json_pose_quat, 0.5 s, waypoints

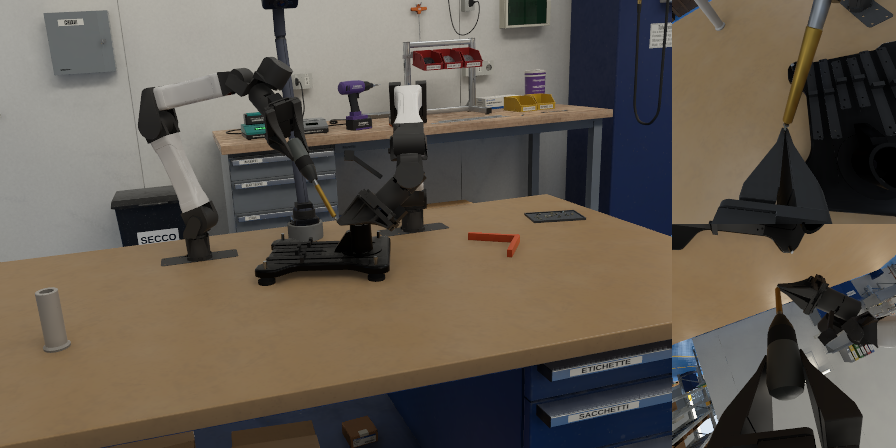R 285 -53 1044, 81 30 -50, -20 95 23, 38. L 389 14 902, -8 -73 -68, -80 45 -39, 1. Camera 1686 -300 1251, -94 22 -26, 24 97 -6
{"right": {"position": [0.285, -0.053, 1.044], "rotation": [0.476, -0.034, 0.865, 0.152], "gripper": 0.038}, "left": {"position": [0.389, 0.014, 0.902], "rotation": [0.214, 0.399, -0.825, 0.338], "gripper": 0.001}}

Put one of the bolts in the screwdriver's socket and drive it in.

{"right": {"rotation": [0.476, -0.033, 0.865, 0.151], "gripper": 0.028}, "left": {"position": [0.389, 0.012, 0.906], "rotation": [0.215, 0.399, -0.824, 0.340], "gripper": 0.000}}
